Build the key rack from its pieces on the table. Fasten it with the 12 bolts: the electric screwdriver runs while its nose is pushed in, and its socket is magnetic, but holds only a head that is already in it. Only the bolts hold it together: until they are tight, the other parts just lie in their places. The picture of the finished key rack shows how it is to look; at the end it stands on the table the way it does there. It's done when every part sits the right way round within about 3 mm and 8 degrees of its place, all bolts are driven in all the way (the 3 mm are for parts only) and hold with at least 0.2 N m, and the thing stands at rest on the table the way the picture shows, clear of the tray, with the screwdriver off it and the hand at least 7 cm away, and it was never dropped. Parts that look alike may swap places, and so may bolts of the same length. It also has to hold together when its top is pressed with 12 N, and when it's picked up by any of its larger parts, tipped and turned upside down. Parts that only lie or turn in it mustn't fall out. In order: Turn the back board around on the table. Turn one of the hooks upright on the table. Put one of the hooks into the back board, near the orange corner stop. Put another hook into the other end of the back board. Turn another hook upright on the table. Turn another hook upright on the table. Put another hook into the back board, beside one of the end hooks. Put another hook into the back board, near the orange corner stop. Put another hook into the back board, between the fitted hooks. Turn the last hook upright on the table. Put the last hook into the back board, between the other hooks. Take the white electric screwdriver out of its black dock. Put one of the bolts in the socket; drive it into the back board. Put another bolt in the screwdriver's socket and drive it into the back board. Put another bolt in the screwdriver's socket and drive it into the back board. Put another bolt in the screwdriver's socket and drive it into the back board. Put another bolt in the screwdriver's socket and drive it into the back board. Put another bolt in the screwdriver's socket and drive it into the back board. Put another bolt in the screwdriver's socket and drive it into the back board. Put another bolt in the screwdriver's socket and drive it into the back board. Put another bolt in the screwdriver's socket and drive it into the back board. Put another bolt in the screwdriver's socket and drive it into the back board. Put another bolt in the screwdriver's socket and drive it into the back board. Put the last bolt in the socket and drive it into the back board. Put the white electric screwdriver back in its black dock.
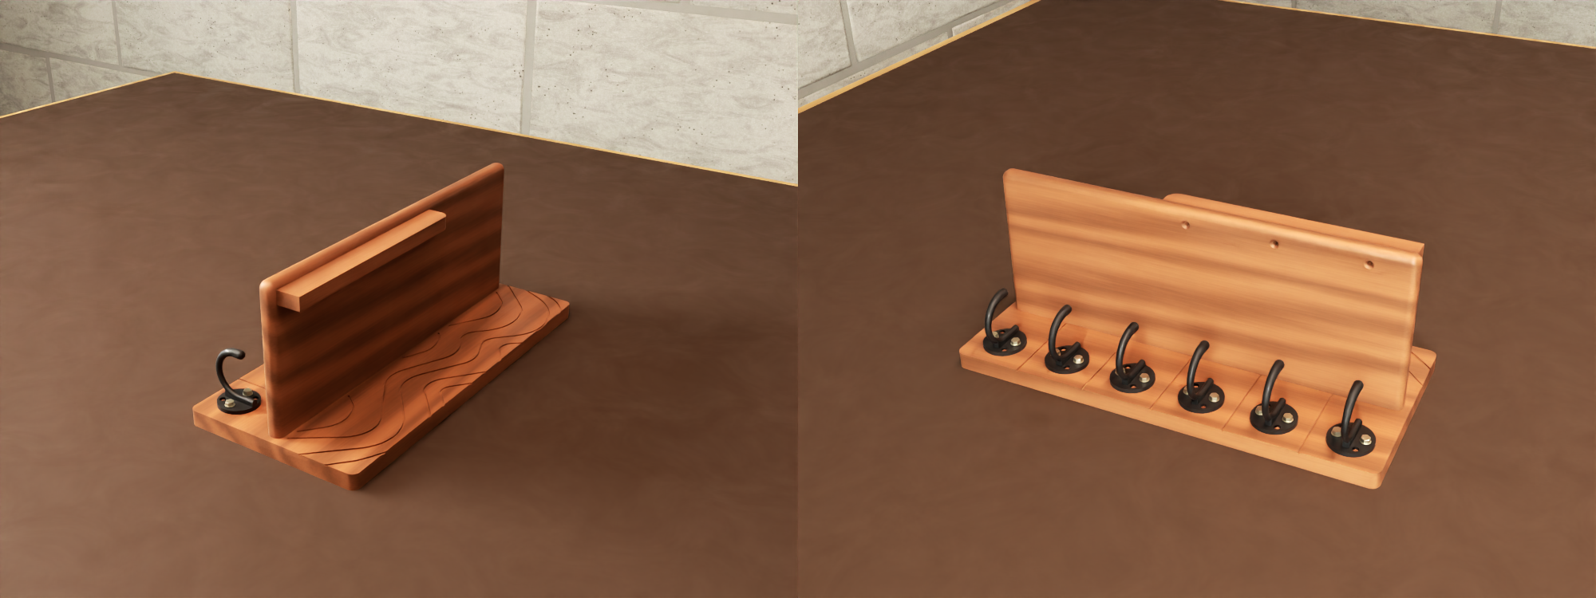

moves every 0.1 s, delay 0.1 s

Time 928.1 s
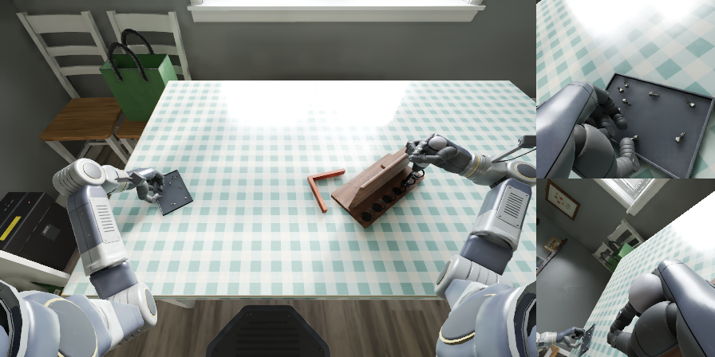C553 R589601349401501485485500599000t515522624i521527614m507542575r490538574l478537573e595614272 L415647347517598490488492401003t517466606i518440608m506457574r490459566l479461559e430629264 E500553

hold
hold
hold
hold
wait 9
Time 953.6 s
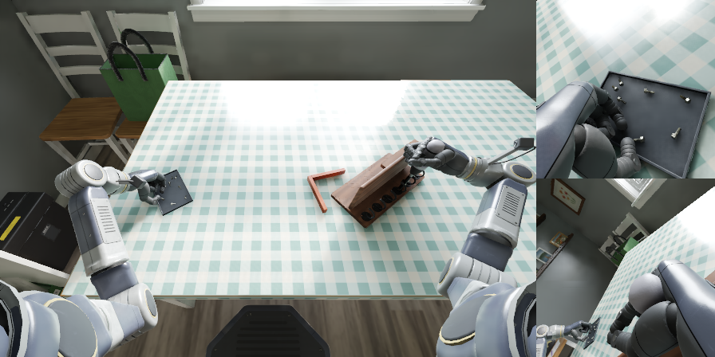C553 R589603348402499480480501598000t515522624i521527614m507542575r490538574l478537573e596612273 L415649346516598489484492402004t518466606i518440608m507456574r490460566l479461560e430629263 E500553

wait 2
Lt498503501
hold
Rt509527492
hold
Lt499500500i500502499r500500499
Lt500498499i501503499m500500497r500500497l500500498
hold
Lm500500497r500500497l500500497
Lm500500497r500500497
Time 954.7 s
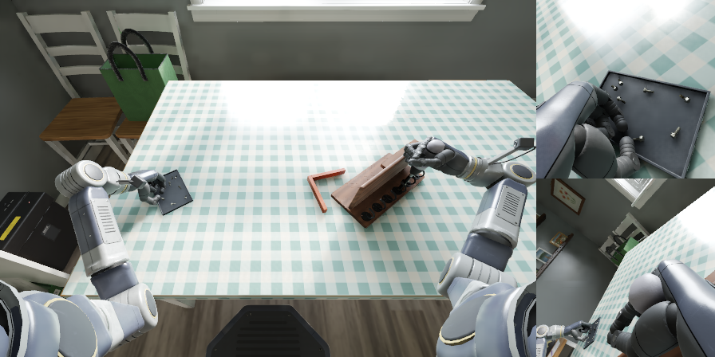C553 R589603348402499480480501598000t515522624i521527614m507542575r490538574l478537573e596612273 L415649346516598489484492402001t518465605i519442607m507456572r490460565l479461559e430629263 E500553

Li500499500m500500497r500499498l500499498
Lm500500499
Li499499501
Lt499501501i499499501m500500502r500500501l500500501
Lr500500502l500501502
Lt500501501m500500502
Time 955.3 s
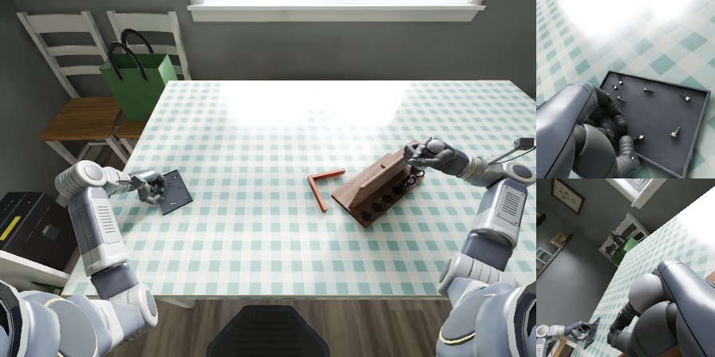C553 R589603348402499480480501598000t515522624i521527614m507542575r490538574l478537573e596612273 L415649346516598489484492402000t518464605i518442607m507456570r490460562l479460556e430629263 E500553

Lm500500502r500500502
L499500499
Ll500500501
hold
Li500499500m500500501
hold
hold
hold
Lr500500501
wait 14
Ri503485487
hold
hold
Rt509525493
Ri504484485 L500495498
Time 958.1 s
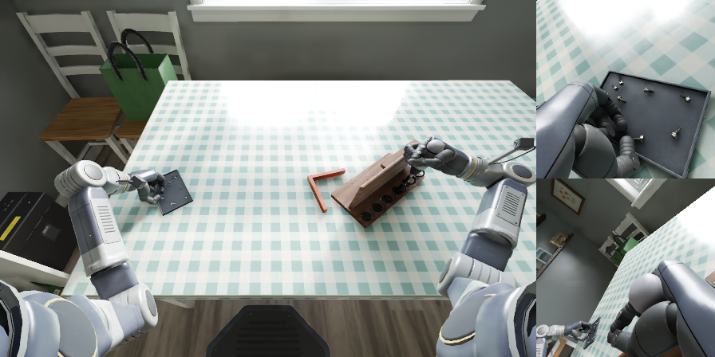C553 R589603348402499480480501598000t515522624i521528615m507542575r490538574l478537573e596612273 L415649346516598489484492402001t518465606i518441607m507456573r490460565l478461558e430629263 E500553

L500488498
Rt509526493 L500484500501492500500t500502501m499500502r500500501l501500501e497499500
Ri503485486 L501483502501481500500
L502486503501473500500m500500501
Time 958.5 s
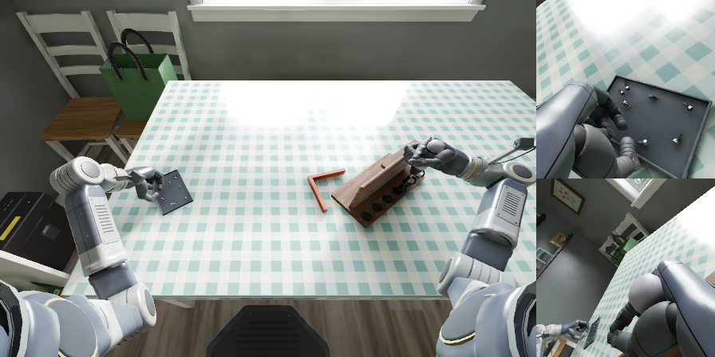C553 R589603348402499480480501598000t515522624i521527614m507542575r490538574l478537573e596612273 L415645346516598490489492401002t518465606i518440607m506456573r490460565l479461559e429629263 E500553

L502489503501469500500
L502492503502467500500
L502493505502467500500
L502495505501467501500
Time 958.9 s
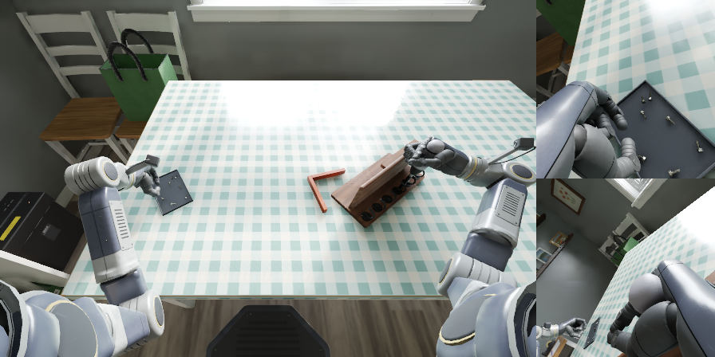C553 R589603348402499480480501598000t515522624i521527614m507542575r490538574l478537573e596612273 L416640348519598500533494406003t518467607i518440607m506456574r490460566l479461559e434630261 E500553

L502496505501467501500
L502498505502467501500
L502498505501466501500
L502499504501466501500
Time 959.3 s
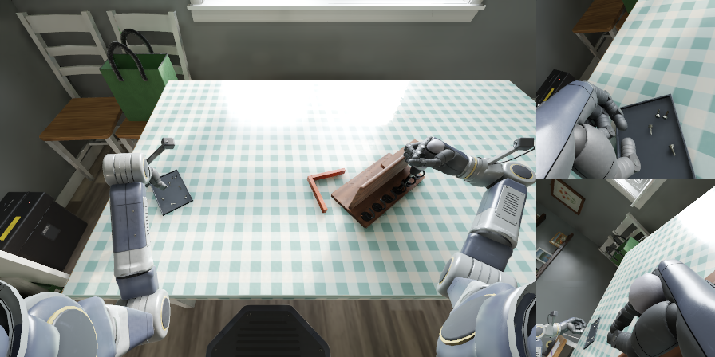C553 R589603348402499480480501598000t515522624i521527614m507542575r490538574l478537573e596612273 L418639351514598512578496438003t518467607i518440607m506456574r490460566l479461559e437630262 E500553

L502499504501467502500
L503500504500467502500
L503501505500466501500
L503503505500466501500
